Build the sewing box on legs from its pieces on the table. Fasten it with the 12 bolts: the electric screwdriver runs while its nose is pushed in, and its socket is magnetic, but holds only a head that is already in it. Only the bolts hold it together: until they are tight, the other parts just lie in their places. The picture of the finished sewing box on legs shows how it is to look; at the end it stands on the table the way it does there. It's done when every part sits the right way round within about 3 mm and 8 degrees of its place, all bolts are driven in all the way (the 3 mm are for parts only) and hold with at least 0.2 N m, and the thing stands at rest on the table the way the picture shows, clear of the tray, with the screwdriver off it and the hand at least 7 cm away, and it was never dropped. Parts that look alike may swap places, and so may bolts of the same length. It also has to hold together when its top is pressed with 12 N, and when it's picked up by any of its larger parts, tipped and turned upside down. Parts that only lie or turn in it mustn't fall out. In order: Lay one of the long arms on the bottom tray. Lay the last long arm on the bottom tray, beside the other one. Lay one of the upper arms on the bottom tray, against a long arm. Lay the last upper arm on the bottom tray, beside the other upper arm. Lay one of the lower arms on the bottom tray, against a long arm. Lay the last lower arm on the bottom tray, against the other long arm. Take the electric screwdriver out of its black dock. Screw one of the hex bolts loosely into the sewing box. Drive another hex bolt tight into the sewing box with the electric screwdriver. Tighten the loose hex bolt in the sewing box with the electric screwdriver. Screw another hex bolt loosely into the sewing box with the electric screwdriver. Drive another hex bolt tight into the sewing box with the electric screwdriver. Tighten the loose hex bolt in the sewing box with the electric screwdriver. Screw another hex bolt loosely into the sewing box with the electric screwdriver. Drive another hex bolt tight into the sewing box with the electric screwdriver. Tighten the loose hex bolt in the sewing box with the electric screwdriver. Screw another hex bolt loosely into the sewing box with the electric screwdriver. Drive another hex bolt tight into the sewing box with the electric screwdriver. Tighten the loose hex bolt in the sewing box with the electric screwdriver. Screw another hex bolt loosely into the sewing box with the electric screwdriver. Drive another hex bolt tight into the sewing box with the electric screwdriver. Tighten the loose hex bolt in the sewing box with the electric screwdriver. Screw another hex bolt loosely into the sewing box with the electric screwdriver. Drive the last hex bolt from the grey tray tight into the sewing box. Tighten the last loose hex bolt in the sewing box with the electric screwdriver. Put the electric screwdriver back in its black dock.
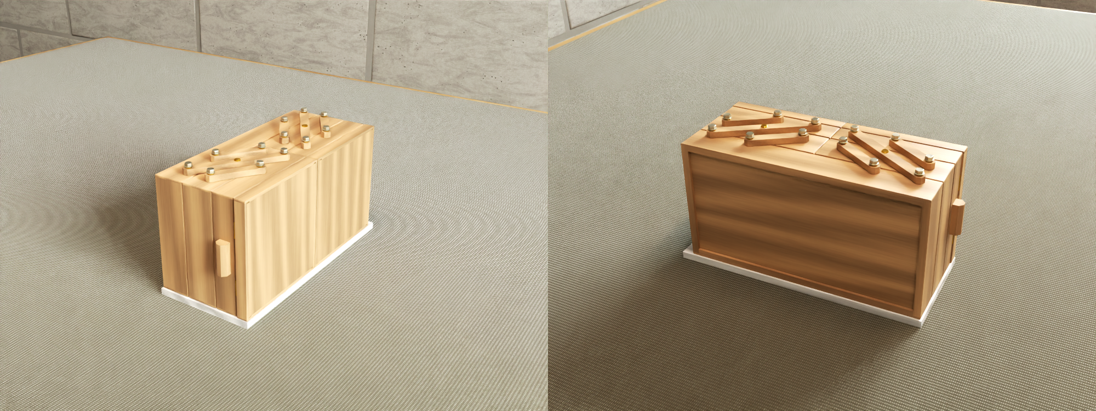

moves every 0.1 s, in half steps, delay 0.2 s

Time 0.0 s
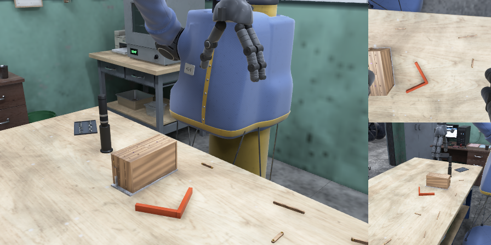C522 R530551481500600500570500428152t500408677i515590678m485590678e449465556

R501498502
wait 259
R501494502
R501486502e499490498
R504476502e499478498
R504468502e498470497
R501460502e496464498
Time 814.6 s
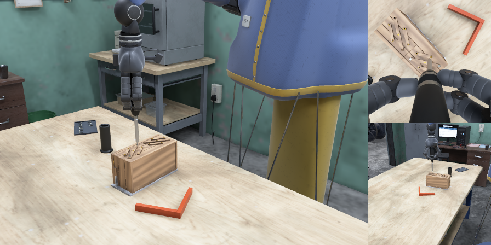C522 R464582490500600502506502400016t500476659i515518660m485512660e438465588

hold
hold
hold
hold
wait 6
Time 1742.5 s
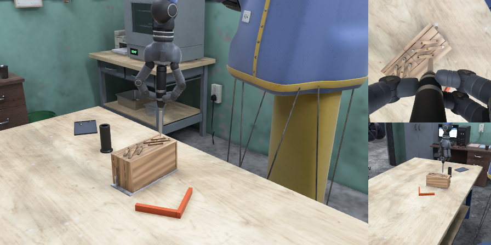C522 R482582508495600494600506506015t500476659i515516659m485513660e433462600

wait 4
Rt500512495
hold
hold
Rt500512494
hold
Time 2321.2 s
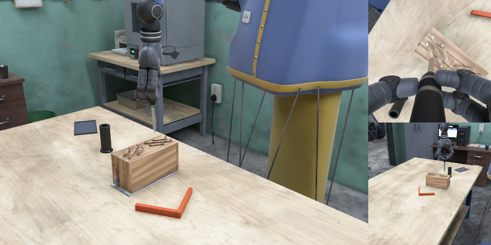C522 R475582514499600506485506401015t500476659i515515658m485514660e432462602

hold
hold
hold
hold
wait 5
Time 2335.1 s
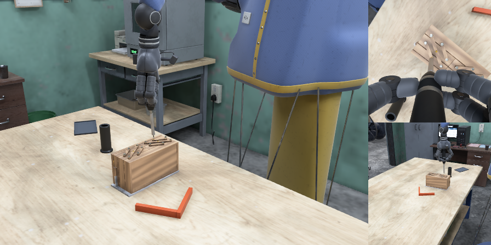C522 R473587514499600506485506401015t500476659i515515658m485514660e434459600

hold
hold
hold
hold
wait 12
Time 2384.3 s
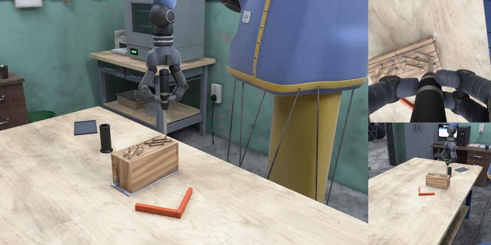C522 R484588518501600491591503540015t500477659i515515658m485514660e438445606

R502506498
hold
hold
hold
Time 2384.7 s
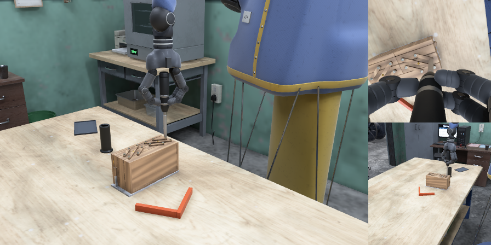C522 R484589518501600491591503540015t500476659i515515658m485514659e438447606

hold
R502500500
hold
hold
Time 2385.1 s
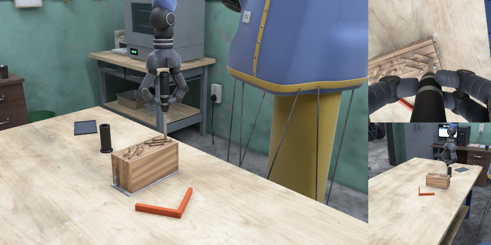C522 R484589518501600491591503540015t500476659i515515658m485514659e438447606

hold
hold
hold
hold
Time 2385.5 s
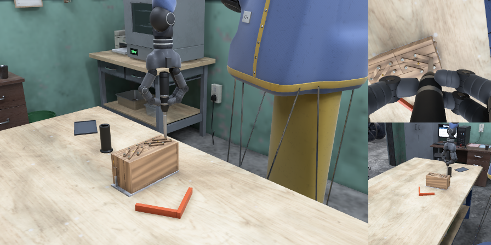C522 R484589518501600491591503540015t500476659i515515658m485514659e438447606

hold
hold
hold
hold
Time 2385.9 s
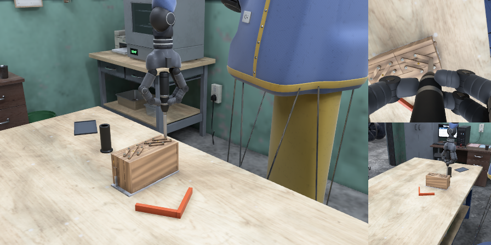C522 R484589518501600491591503540015t500476659i515515658m485514659e438447606

hold
hold
hold
hold
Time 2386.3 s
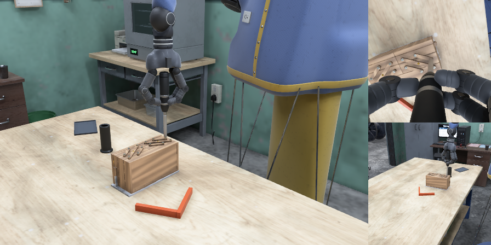C522 R484589518501600491591503540015t500476659i515515658m485514659e438447606

hold
hold
hold
hold
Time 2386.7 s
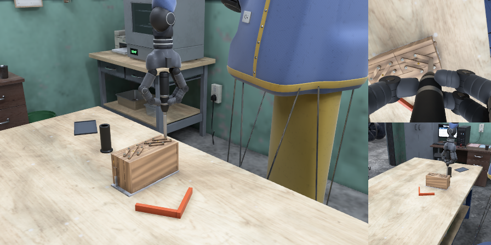C522 R484589518501600491591503540015t500476659i515515658m485514659e438447606

hold
hold
hold
hold
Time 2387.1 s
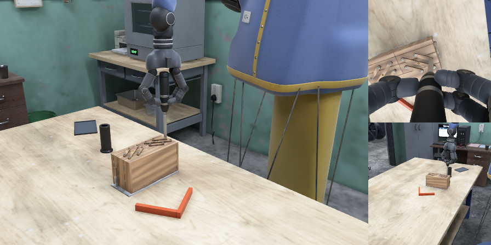C522 R484589518501600491591503540015t500476659i515515658m485514659e438447606

hold
hold
hold
hold
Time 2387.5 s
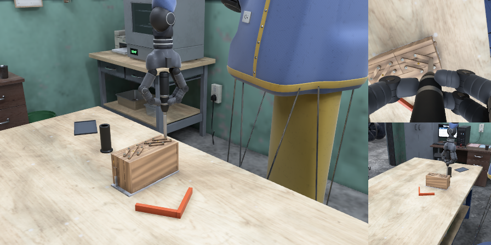C522 R484589518501600491591503540015t500476659i515515658m485514659e438447606

hold
hold
hold
hold
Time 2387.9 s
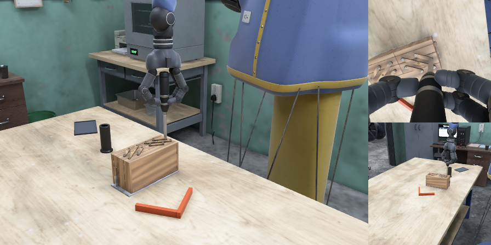C522 R484589518501600491591503540015t500476659i515515658m485514659e438447606

hold
hold
hold
hold
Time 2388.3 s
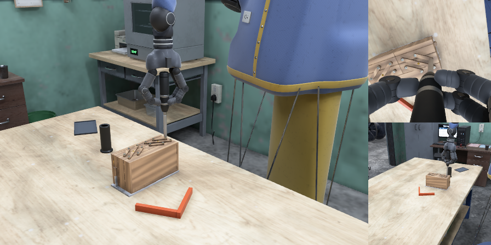C522 R484589518501600491591503540015t500476659i515515658m485514659e438447606

hold
hold
hold
hold
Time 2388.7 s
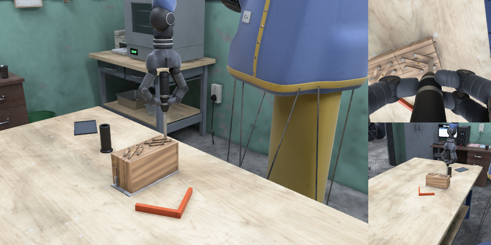C522 R484589518501600491591503540015t500476659i515515658m485514659e438447606

hold
hold
hold
hold
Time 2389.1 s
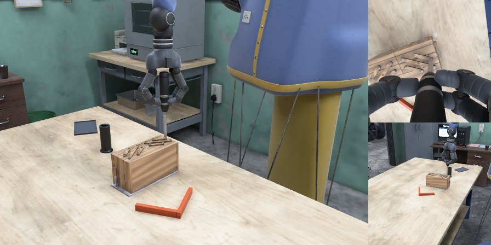C522 R484589518501600491591503540015t500476659i515515658m485514659e438447606

hold
hold
hold
hold
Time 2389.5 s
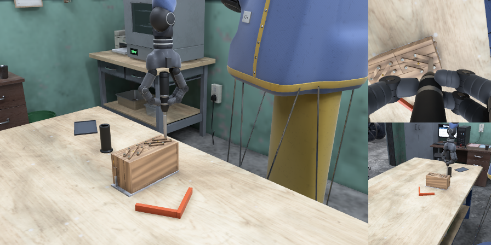C522 R484589518501600491591503540015t500476659i515515658m485514659e438447606

hold
hold
hold
hold
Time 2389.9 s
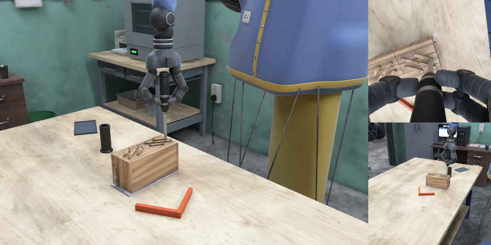C522 R484589518501600491591503540015t500476659i515515658m485514659e438447606

hold
hold
hold
R504504500
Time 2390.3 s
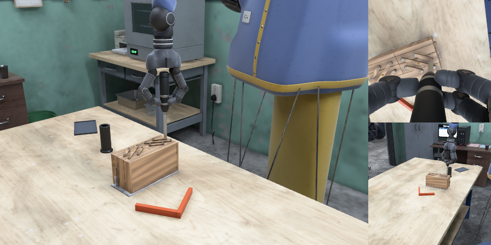C522 R484589518501600491591503540015t500476659i515515658m485514659e438447606

R504506498
R502506498
R502506500i500491496m500490495
R502506500
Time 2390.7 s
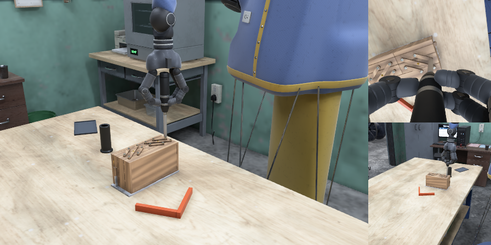C522 R484590518501600491591503540015t500476659i515515658m485514659e438447605

R502506500
R504506500
hold
R502504498
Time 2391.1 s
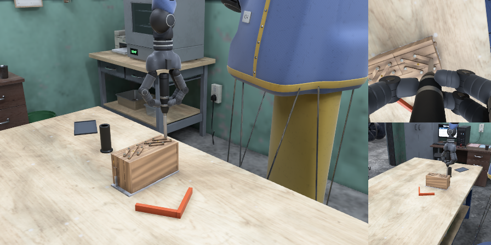C522 R484591518501600491591502540015t500476659i515515658m485514659e437448605

R502504498
hold
hold
R502506500
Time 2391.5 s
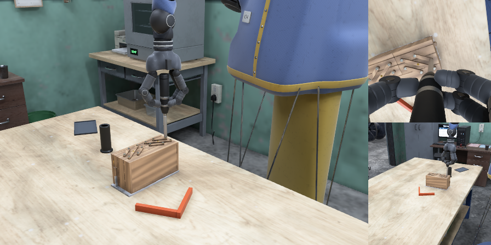C522 R484591518501600491591502541015t500476659i515515658m485514659e437448605

hold
hold
hold
hold
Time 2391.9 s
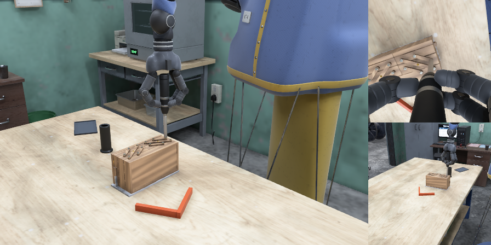C522 R484591518501600491591502541015t500476659i515515658m485514659e437448605

hold
hold
hold
R504506500
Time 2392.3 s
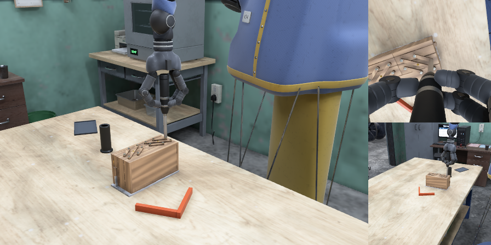C522 R484591518501600491591502541015t500476659i515515658m485514659e437448605

hold
hold
R502504498
hold
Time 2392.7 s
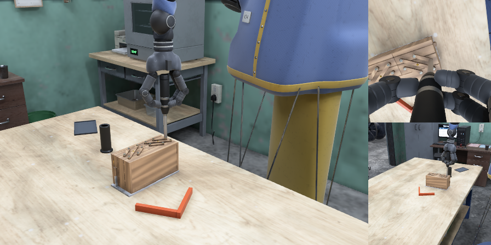C522 R484591518501600491591503540015t500476659i515515658m485514659e437448605

hold
R502506500
hold
hold
